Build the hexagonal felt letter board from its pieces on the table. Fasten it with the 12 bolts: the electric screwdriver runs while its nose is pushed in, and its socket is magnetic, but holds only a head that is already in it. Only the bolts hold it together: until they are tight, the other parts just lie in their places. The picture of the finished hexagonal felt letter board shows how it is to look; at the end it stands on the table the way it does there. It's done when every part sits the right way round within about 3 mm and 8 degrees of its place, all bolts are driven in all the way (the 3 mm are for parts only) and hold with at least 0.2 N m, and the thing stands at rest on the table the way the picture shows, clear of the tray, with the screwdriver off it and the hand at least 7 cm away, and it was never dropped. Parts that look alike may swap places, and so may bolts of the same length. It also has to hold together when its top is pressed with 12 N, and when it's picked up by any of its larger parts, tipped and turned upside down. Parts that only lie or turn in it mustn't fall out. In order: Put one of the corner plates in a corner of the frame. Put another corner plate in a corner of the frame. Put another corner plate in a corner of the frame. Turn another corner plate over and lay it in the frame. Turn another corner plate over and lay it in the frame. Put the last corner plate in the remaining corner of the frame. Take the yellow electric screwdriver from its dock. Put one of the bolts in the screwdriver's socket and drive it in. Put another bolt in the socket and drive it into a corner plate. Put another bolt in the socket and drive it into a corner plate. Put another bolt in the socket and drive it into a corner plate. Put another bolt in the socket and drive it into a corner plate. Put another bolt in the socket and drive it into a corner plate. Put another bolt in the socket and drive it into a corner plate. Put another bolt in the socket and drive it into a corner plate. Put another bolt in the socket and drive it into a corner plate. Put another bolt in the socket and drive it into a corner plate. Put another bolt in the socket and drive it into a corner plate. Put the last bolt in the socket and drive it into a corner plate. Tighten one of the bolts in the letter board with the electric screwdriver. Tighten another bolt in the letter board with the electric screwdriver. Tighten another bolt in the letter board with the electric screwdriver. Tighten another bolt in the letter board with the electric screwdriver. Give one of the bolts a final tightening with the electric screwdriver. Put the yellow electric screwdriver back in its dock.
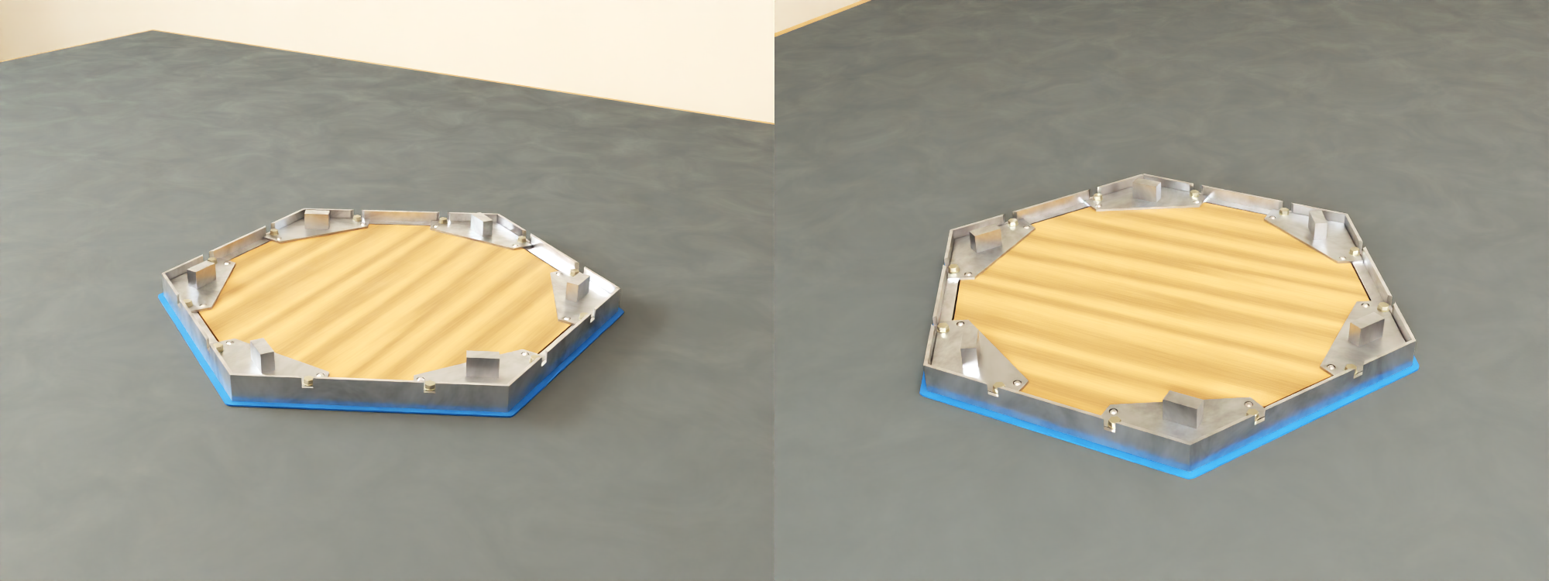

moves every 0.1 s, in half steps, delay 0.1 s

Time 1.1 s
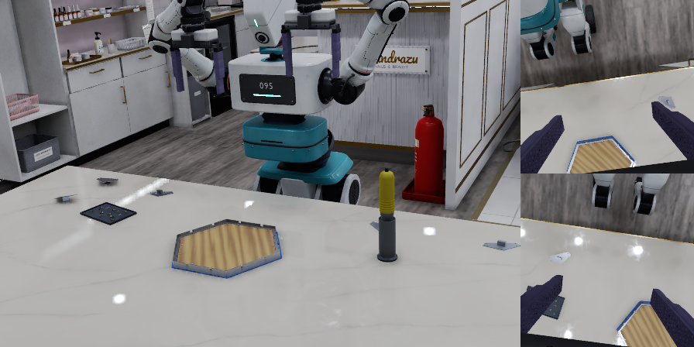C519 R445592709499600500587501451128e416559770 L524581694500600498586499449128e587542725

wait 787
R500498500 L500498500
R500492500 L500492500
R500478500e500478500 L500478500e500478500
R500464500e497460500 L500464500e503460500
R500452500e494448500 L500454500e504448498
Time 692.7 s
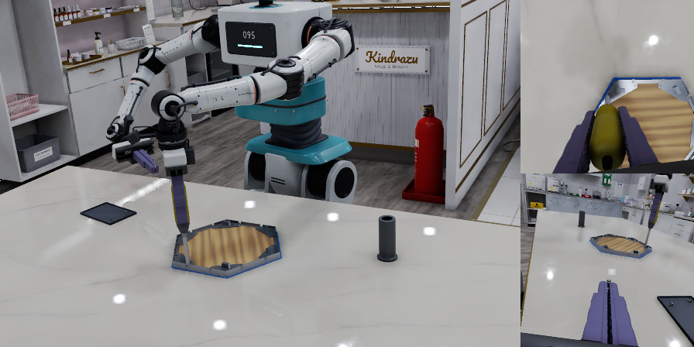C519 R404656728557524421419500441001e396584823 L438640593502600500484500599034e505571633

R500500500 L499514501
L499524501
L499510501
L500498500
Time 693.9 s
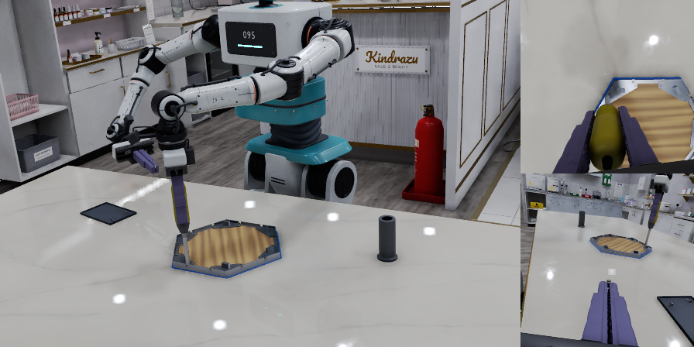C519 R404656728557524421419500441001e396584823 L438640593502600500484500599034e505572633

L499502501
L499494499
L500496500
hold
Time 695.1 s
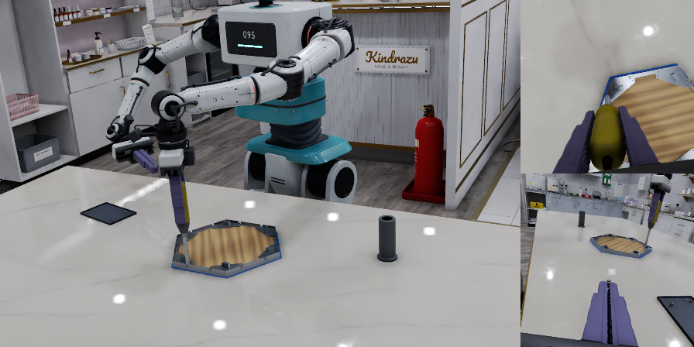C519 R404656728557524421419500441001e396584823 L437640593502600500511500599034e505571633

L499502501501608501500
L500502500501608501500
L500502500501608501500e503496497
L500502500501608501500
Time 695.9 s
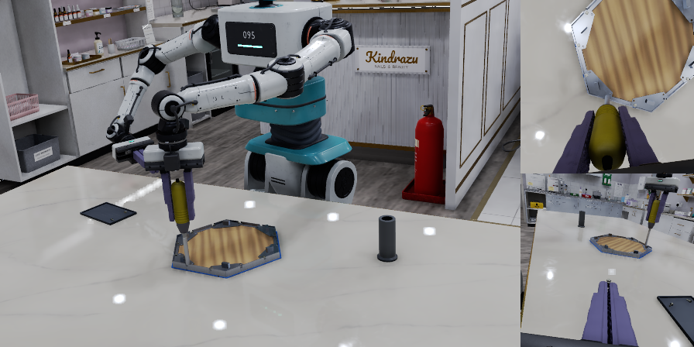C519 R404656728557524421419500441001e396584823 L437640600501600498599499484034e506570633

L500502500501608501500
L500502500500608500500
L499502501500610500500
L500502500500610500500
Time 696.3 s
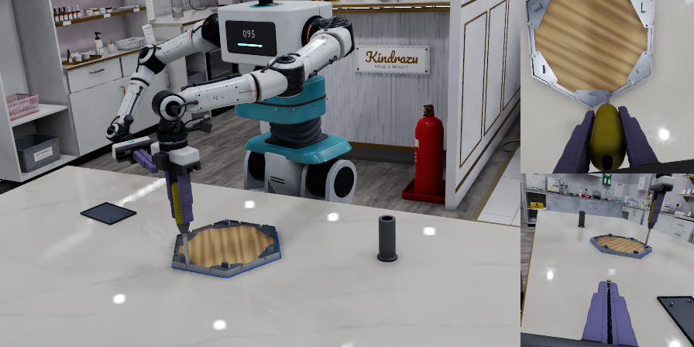C519 R404656728557524421419500441001e396583822 L440640601500600499555499417034e506570633

L500502500501608501500
L500502500501608501500e501494499
L500502500501608501500
L499500499500608500500
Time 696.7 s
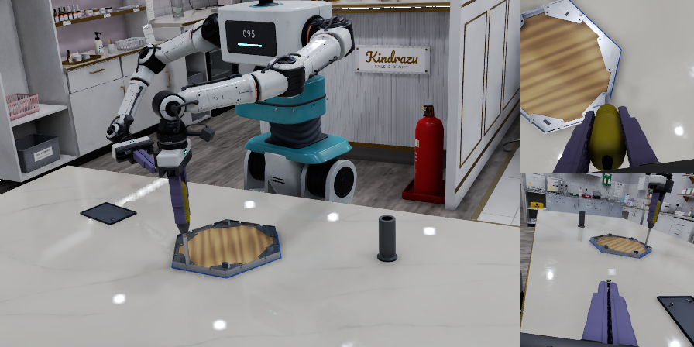C519 R404656728557524421419500441001e396583822 L444640599499600499476499403034e506569633

L497502500500608500500
L499502499500608500500
L500502500501608501500
L500502500501608501500e503496497
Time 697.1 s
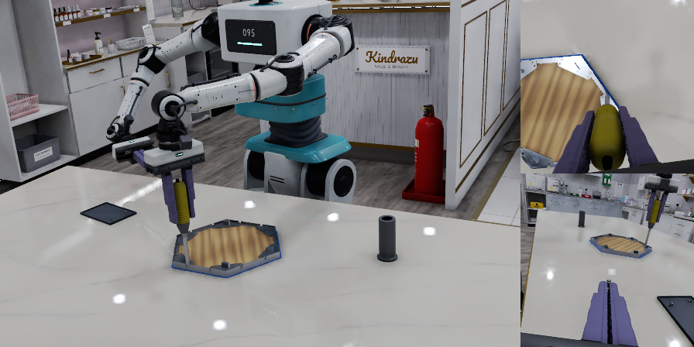C519 R404656728557524421419500441001e396583822 L444640596500600500413500451034e506569633

L497502500500610500500
L497502500500610500500
L499502501500608500500
L499502501501594501500
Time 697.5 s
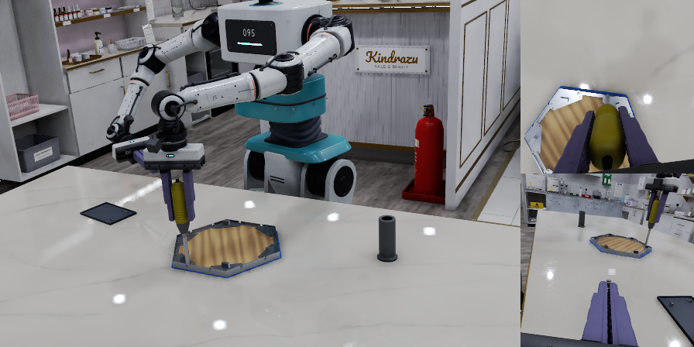C519 R404656728557524421419500441001e396583822 L443640593501600501405500531034e505568633

L500502500501572501500
L500502500501544501500
hold
hold
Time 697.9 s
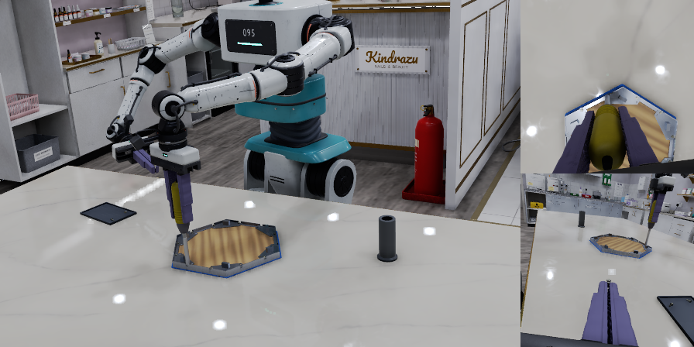C519 R404656728557524421419500441001e396583822 L441640592501600500435500576034e506569633

hold
hold
hold
L499510501
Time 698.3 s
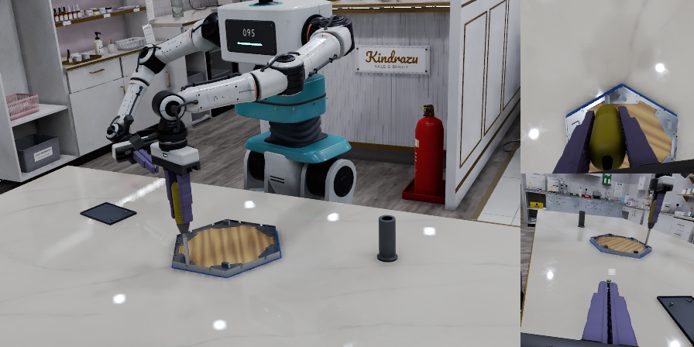C519 R404656728557524421419500441001e396583822 L441640592501600501436500577034e506569633

L500520500
L500512500
L500496500
L499494501
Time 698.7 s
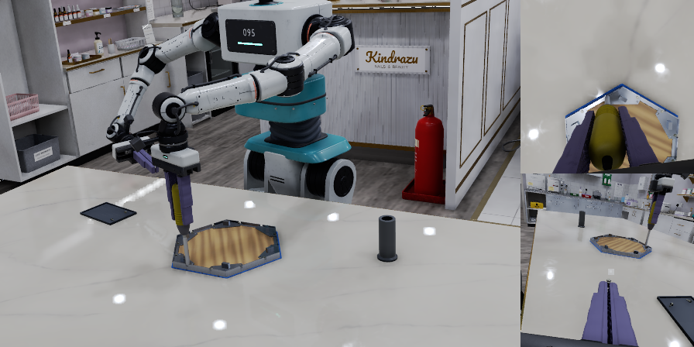C519 R404656728557524421419500441001e396583822 L441641592501600500436500577034e506569633

L499498501
hold
hold
hold
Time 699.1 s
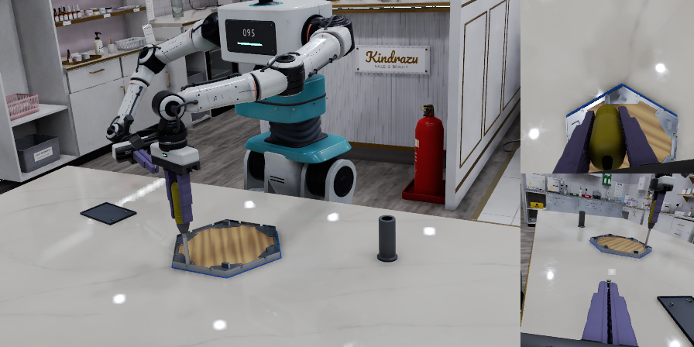C519 R404656728557524421419500441001e396583822 L441640592501600500436500577034e506569633

L500500500501496501500
L500500500501478501500
L500502500500454500500
L500502500500426500500
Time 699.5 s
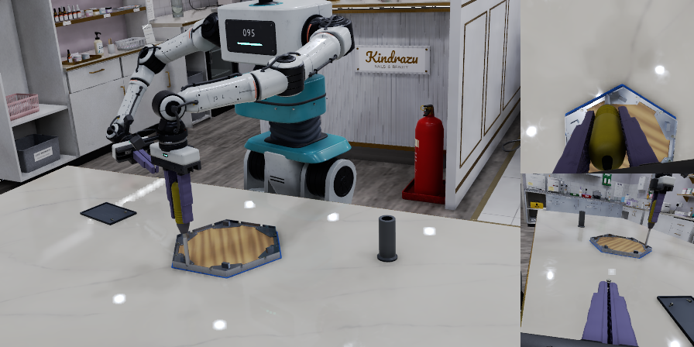C519 R404656728557524421419500441001e396583822 L441640592501600501431500572034e506569633

L500502500501404501500
L500502500501394501500
L500502500500392500500e499498501
L500502500500392500500
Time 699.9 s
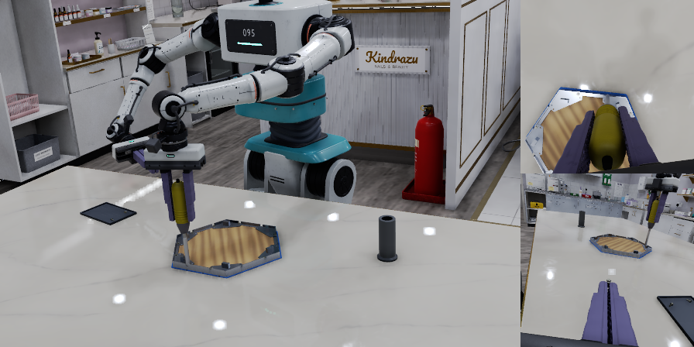C519 R404656728557524421419500441001e396583822 L443640594500600501401500514034e506570633

L500502500501392501500
L500502500501392501500
L499502501500392500500
L499502501500392500500e500500500
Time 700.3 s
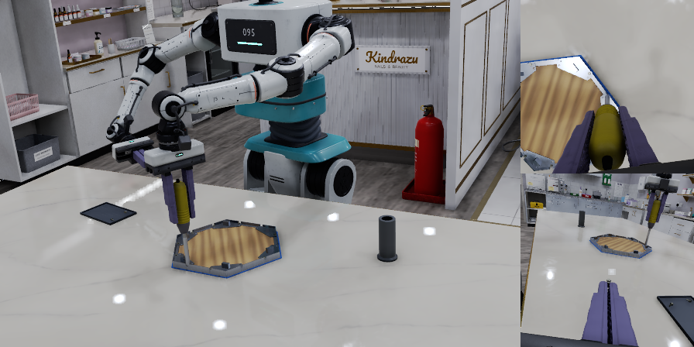C519 R404656728557524421419500441001e396583822 L445640597499600500422500437034e506570633

L499502501500392500500
L500500500501392501500
L500502500501392501500
L500502500501392501500
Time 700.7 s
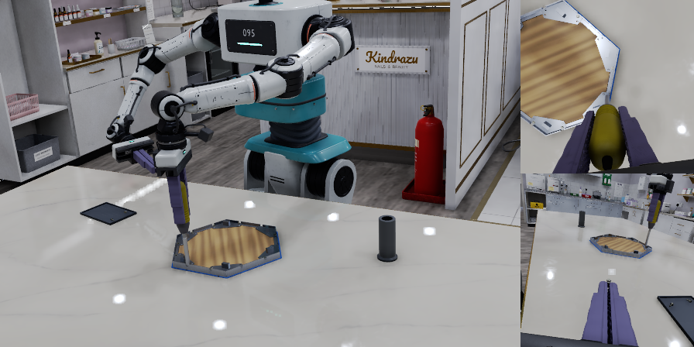C519 R404656728557524421419500441001e396583822 L443640600500600499493499400034e505570633

L499502501500392500500e506502497
Re500500500 L499502501500392500500
L499500501501392501500
L500502500500392503500
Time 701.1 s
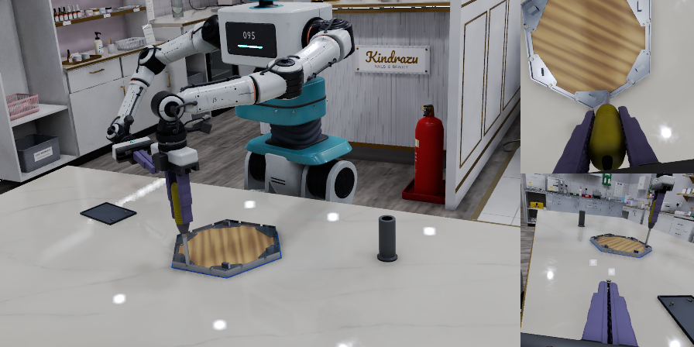C519 R404656728557524421419500441001e396584823 L440640601500600498568499427034e505570633

L499502501499392501500
L499502501501392501500
L499502499501392501500
L497502500501392501500
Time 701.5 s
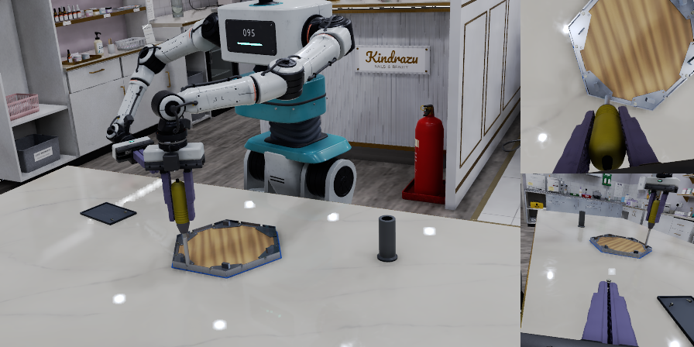C519 R404656728557524421419500441001e396583822 L437640599501600498600499500034e506571633

L497502500501392501500
L497502500500392500500
L497502500500392503500
L500502500500392503500
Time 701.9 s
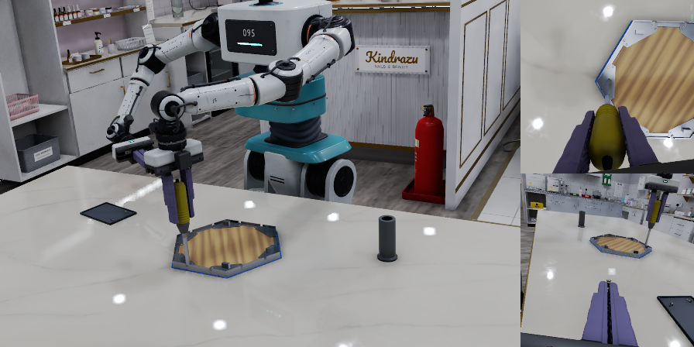C519 R404656728557524421419500441001e396583822 L436640596502600499568499573034e504572634

L499502499500396503500e504502498
L499502499501414501500
L499500499500438500500
L499502501500468500500
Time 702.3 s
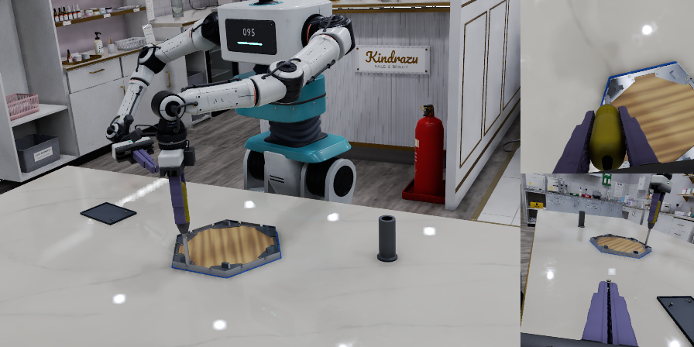C519 R404656728557524421419500441001e396583822 L438640593502600500500500600034e505573634

hold
L500502500501498501500
hold
hold
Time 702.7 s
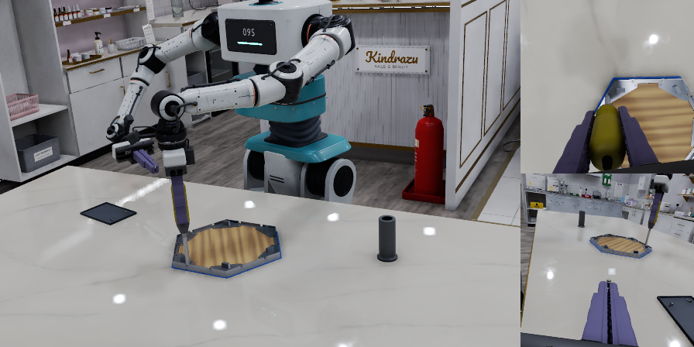C519 R404656728557524421419500441001e396583822 L438640593502600500485500599034e505573634

hold
L499500501
L500498500
L500494500
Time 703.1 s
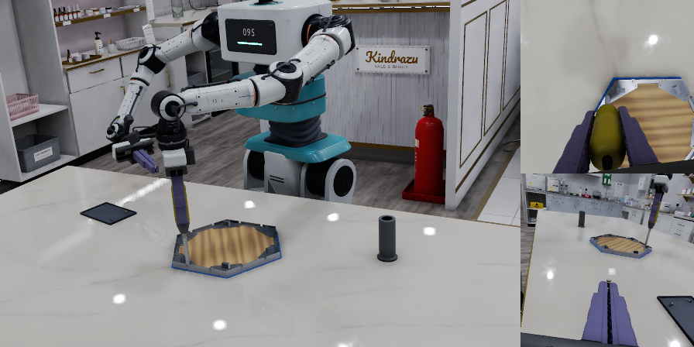C519 R404656728557524421419500441001e396583822 L438640593502600500485500599034e505573634

L500492500
L500490500
L499486501
L499484501
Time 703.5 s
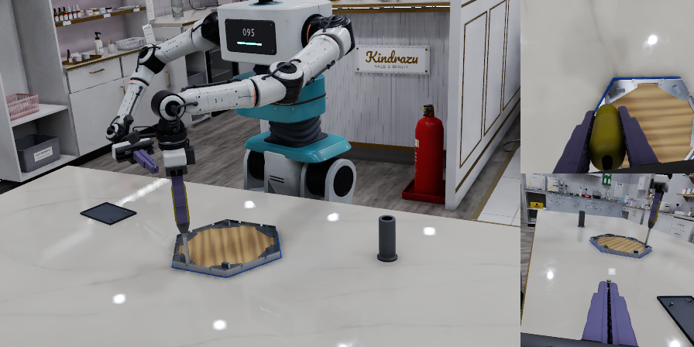C519 R404656728557524421419500441001e396583822 L438640593502600501485499599034e505573634

L500488500
hold
L500496500
hold
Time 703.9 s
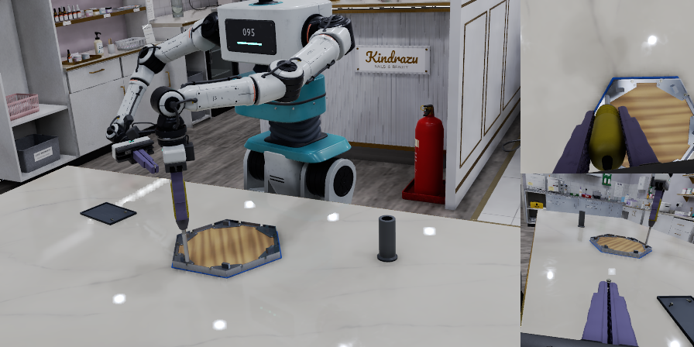C519 R404656728557524421419500441001e396583822 L438638593502600501485499599034e505572634

hold
hold
hold
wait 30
R503500497 L500492500499502501500
